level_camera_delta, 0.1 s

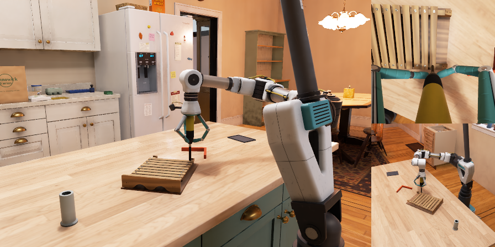R 17 346 1193, -2 100 1, 67 0 74, 19, tips 0 -16 166, 15 8 166, -13 7 166. Base. Camera 446, 0 20 98, 100 1 0

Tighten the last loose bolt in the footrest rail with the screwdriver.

R500499500500500499485t500521485i477484482m523485480 B500500500
